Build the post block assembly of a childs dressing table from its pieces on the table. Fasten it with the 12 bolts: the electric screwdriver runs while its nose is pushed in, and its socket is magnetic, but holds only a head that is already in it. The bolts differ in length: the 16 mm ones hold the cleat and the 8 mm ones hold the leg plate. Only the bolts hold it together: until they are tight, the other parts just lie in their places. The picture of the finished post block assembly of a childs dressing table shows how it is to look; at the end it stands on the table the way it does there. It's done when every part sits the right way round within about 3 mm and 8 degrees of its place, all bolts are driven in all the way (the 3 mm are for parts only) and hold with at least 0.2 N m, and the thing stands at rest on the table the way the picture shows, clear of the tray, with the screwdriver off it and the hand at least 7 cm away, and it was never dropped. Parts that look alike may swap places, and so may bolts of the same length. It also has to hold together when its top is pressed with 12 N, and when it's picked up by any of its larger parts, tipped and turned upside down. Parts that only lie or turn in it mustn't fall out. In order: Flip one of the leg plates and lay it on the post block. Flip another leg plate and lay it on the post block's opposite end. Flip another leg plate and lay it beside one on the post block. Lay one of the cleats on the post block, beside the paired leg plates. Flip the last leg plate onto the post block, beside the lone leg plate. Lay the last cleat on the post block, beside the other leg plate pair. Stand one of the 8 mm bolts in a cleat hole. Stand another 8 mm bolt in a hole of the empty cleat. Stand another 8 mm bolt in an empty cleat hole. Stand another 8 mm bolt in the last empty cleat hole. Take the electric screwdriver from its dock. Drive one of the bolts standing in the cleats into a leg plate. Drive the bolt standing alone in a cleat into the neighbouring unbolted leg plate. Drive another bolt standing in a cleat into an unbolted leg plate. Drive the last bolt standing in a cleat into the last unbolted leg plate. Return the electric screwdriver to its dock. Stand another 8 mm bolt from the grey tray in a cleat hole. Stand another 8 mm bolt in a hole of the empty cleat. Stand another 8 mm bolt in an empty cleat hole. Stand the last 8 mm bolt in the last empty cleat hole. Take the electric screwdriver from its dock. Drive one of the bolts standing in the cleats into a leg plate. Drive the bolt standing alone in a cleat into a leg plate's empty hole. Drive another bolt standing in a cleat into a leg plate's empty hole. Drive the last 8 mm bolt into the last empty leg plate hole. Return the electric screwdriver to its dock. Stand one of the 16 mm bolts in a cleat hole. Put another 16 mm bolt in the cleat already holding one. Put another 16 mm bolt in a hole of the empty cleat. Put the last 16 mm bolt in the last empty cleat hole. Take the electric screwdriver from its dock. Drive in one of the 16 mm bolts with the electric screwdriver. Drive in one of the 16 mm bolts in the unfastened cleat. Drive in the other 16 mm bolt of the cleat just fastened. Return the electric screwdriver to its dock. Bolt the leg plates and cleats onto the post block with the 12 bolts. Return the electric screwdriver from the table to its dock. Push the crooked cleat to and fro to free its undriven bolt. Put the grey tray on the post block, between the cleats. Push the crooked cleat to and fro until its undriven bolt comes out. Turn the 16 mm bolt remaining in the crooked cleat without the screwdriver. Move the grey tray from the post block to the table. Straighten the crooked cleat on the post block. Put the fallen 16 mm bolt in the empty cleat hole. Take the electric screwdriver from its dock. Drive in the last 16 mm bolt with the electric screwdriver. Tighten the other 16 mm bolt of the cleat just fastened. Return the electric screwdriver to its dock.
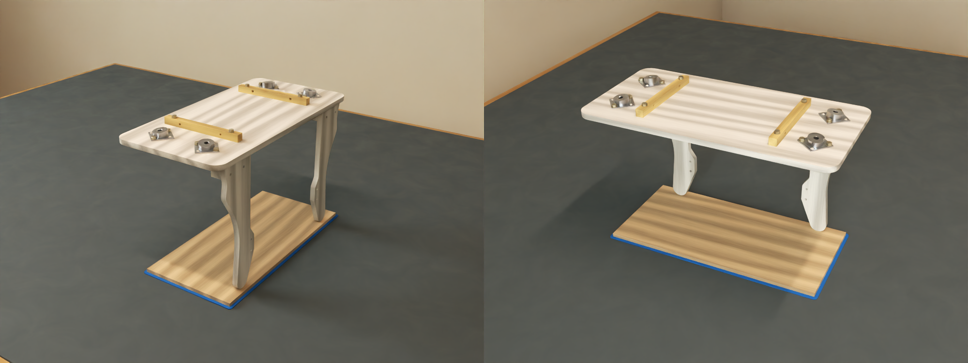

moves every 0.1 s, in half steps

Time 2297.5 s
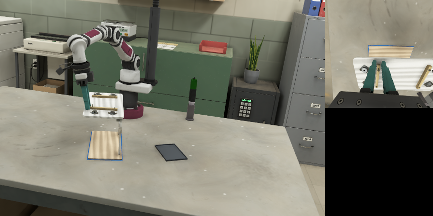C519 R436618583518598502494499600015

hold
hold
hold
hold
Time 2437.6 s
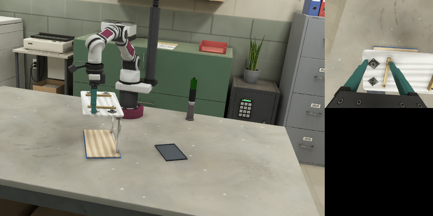C519 R442617578500600500478500597065

hold
hold
hold
hold
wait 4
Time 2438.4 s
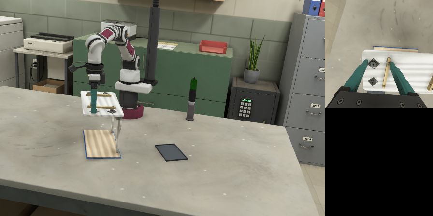C519 R442617578500600500478500597065

hold
hold
hold
hold
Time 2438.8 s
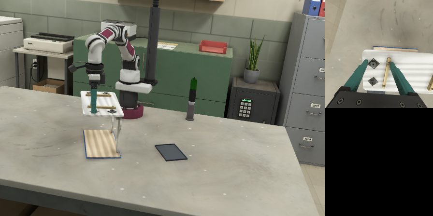C519 R442617578500600500478500597065

hold
hold
hold
hold
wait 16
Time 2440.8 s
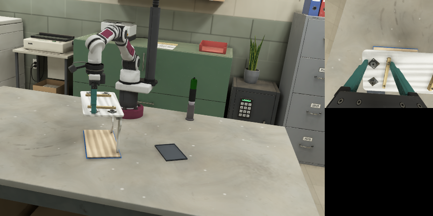C519 R442617578500600500478500597065

hold
hold
hold
hold
hold
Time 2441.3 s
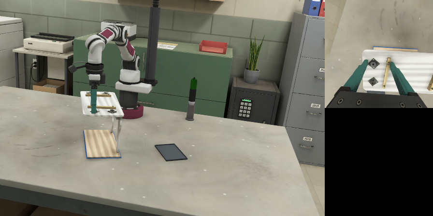C519 R442617578500600500478500597065

hold
hold
hold
hold
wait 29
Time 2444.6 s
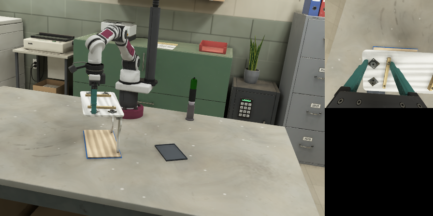C519 R442617578500600500477500597065

hold
hold
hold
hold
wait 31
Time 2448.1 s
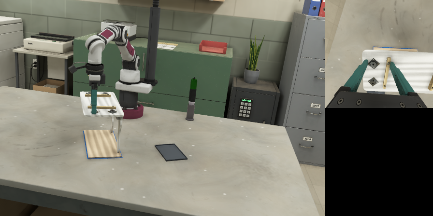C519 R442617578500600500477500597064

hold
hold
hold
hold
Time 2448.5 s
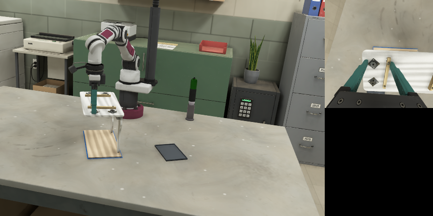C519 R442617578500600500477500597064

hold
hold
hold
hold
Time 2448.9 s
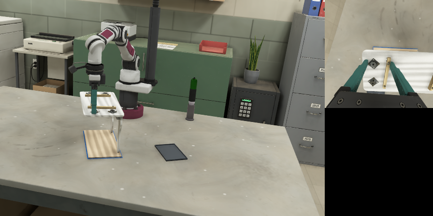C519 R442617578500600500477500597064

hold
hold
hold
hold
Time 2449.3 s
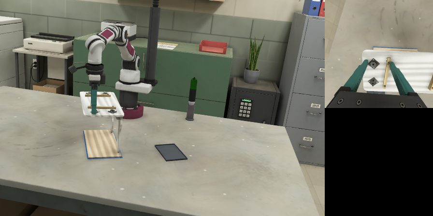C519 R442617578500600500478500597064

hold
hold
hold
hold
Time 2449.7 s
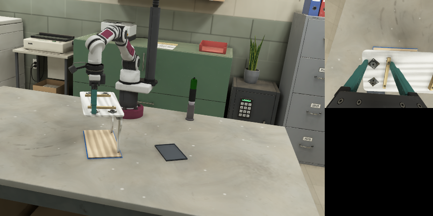C519 R442617578500600500478500597064

hold
hold
hold
hold
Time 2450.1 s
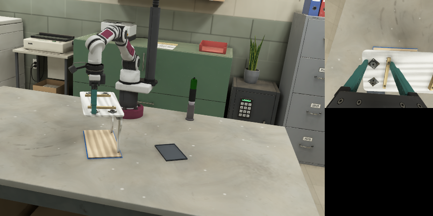C519 R442617578500600500478500597064

hold
hold
hold
hold
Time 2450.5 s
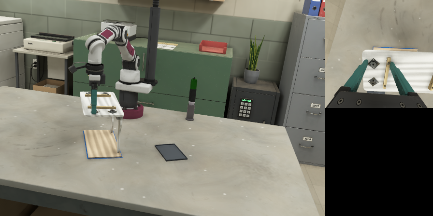C519 R442617578500600500478500597064

hold
hold
hold
hold
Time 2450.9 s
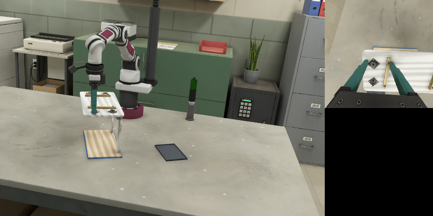C519 R442617578500600500478500597064

hold
hold
hold
hold
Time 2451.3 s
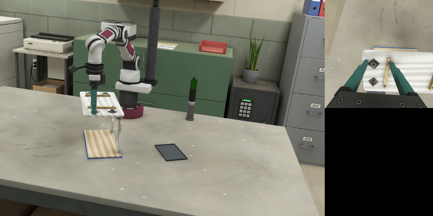C519 R442617578500600500478500597064

hold
hold
hold
hold
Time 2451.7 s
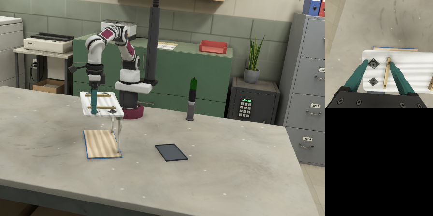C519 R442617578500600500478500598064

hold
hold
hold
hold
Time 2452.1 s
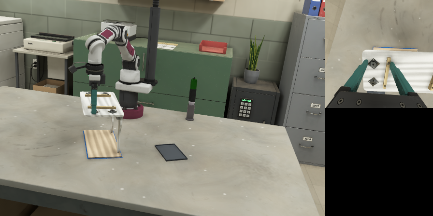C519 R442617578500600500478500598064

hold
hold
hold
hold
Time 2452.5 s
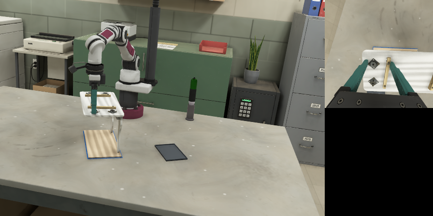C519 R442617578500600500478500598064

hold
hold
hold
hold
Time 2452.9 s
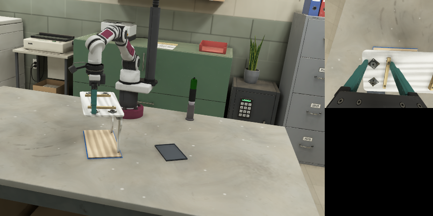C519 R442617578500600500478500598064

hold
hold
hold
hold
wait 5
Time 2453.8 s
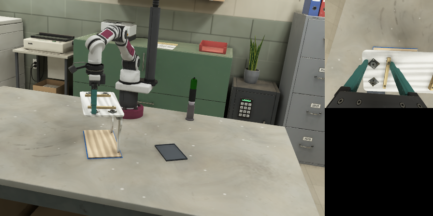C519 R442617578500600500478500598064

hold
hold
hold
hold
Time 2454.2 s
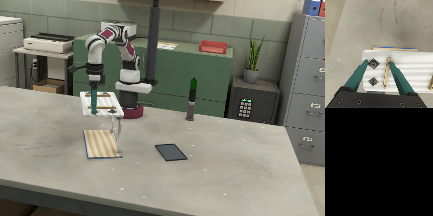C519 R442617578500600500478500598064

hold
hold
hold
hold
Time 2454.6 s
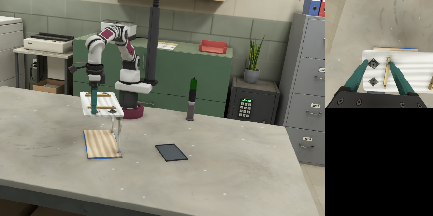C519 R442617578500600500478500598064

hold
hold
R501498502
R501494502502498499514
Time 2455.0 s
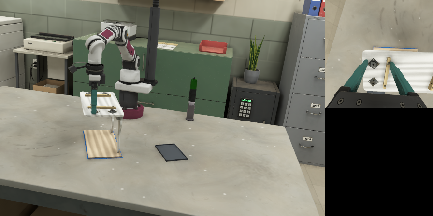C519 R442617578500600500478500598064

R501484502
R501472502
R500474497501502502500
R500484493500506500500
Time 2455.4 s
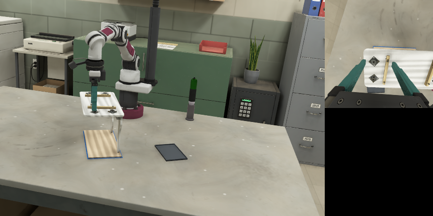C519 R442614578500600500478500597078

R500492493500508500500
R499496496500506500500
R500498497
R500500497
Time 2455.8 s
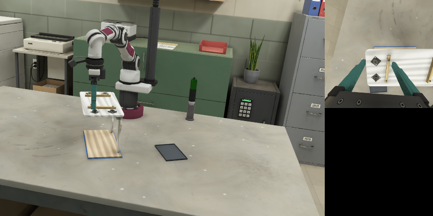C519 R442612577500600500482500598078

hold
R499502498
R497506500
R498512501
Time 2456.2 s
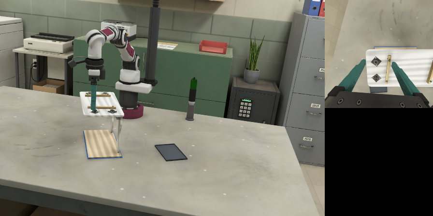C519 R442613576500600500482500598078

R500516500
R500520500
R500518500
R500514500
